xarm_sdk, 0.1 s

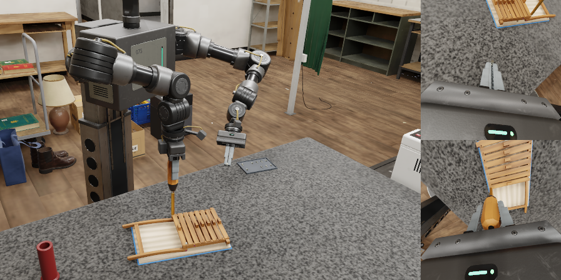R 453 -301 195, 0 0 -100, 74 -68 1, 31. L 490 11 96, 23 -68 -70, -94 -33 1, 2. Base. Camera 1045 -1163 829, -43 79 -44, 87 50 5
right.set_servo_cartesian([453.3, -301.4, 194.8, 179.7, 0.0, 47.3])
right.set_gripper_position(243)
left.set_servo_cartesian([489.5, 10.7, 96.1, 179.1, -45.7, -70.1])
left.set_gripper_position(15)
base.move(0.0, 0.0, 0.0)

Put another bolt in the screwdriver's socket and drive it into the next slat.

right.set_servo_cartesian([453.3, -301.5, 191.2, 179.8, -0.1, 47.2])
right.set_gripper_position(0)
left.set_servo_cartesian([490.2, -36.3, 99.0, 179.0, -63.7, -74.9])
left.set_gripper_position(26)
